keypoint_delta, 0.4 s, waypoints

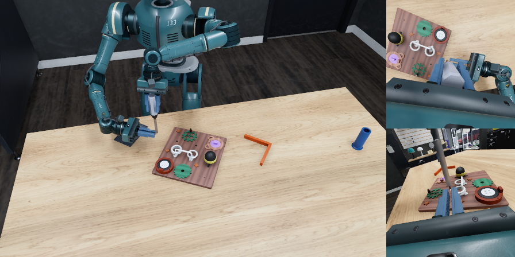R -185 946 893, 98 10 -15, -15 0 -99, 7. L -166 786 880, -6 94 -33, -99 0 16, 28. Base. Camera 1044, 0 72 70, 100 1 0

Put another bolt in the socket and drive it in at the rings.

R466481524489552507488551498 L532493490528500495474499503 B500500500
